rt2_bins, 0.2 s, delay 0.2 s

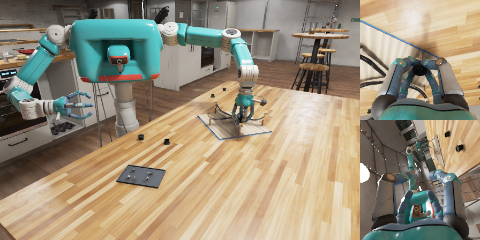R 402 -121 188, 0 100 0, -93 0 -37, 50, tips 0 -31 123, 32 0 123, 0 32 123, -32 0 124. L 452 534 85, 0 0 -100, 97 -23 0, 15, tips 0 11 121, 12 0 121, 0 -18 122, -17 0 122. Base. Camera 1329 68 512, -89 18 -41, 20 98 0

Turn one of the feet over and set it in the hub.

0 128 128 128 128 128 128 154 128 128 128 128 128 128 128 128 128 128 128 128 128 128 124 128 128 128 254 128 128 128 129 128 129 128 128 128 128 128 128 128 128 128
